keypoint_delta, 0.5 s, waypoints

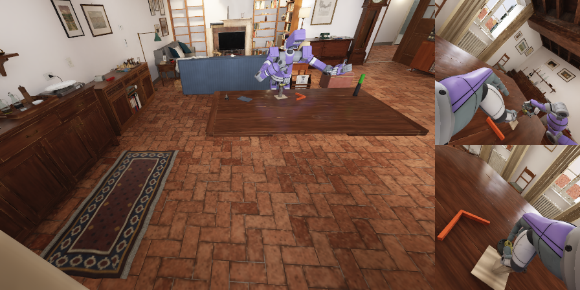R 700 670 1963, 1 100 -2, 25 -2 -97, 4, tips 17 33 107, 18 61 108, 7 43 69, -10 41 61. L 1102 552 1944, -94 13 32, 33 2 95, 24, tips 15 -20 124, 15 -74 125, 6 -44 75, -10 -40 66. Base. Camera 1571, -3 59 81, 100 5 0

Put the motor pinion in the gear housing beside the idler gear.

R501507500500499495499499504t500501499i500500499m500500500r500500500 L500501500501499504498498495t500500500i500500500m500500501r500499500
